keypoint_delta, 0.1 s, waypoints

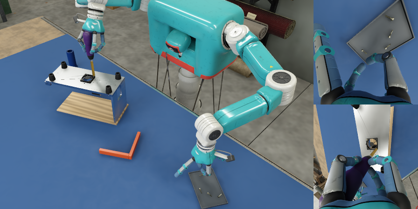R -260 617 1019, -18 91 -38, 92 30 27, 24, tips 0 -22 121, 16 0 118, 0 15 118, -20 0 120. L 165 865 628, 0 100 0, 35 0 -94, 6, tips 0 10 111, 96 0 108, 0 -10 111, -96 0 108. Base. Camera 910, 0 66 75, 100 -1 0

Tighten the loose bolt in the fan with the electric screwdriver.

R499505500514505504488497497t499525483i481489488m495487493r532490477 L500500499501499497498499506t500500500i499500500m500500500r500500500 B500500500
